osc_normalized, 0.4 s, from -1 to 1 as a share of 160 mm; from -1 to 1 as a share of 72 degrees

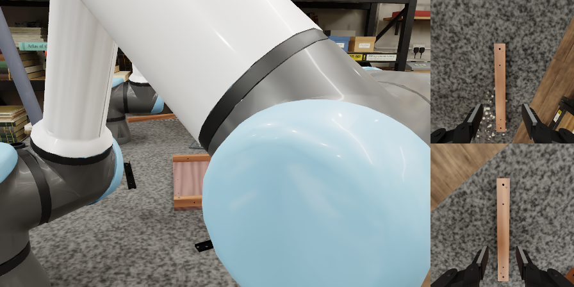R 562 -684 79, -1 0 -100, -62 -79 0, 45. L 181 768 103, 1 0 -100, -37 93 0, 62. Camera 337 -841 379, 9 95 -30, 100 -9 1

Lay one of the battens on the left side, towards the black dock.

[-0.038, 0.011, -0.267, 0.001, 0.001, 0.007, -0.06, -0.002, 0.000, 0.000, 0.000, 0.000, 0.000, -0.46]
